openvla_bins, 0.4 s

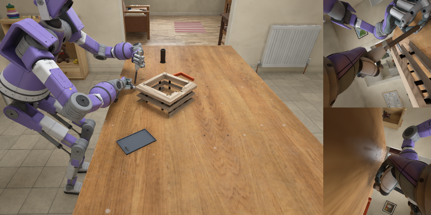R -166 -134 1322, 78 6 62, -54 -44 72, 0, tips 18 39 106, 19 52 108, 7 45 63, -10 43 56. L -91 -251 1215, 71 47 -51, 67 -24 71, 0, tips 35 -64 102, 20 -38 68, 5 -37 67, -9 -33 63. Base. Camera 638, 1 -83 -56

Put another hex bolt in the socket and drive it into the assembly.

124 128 126 128 128 128 0 128 124 129 128 132 129 128 128 128 128 128 128 128 126 126 128 128 128 0 128 128 128 128 128 128 129 128 128 128 128 128 128 128 128
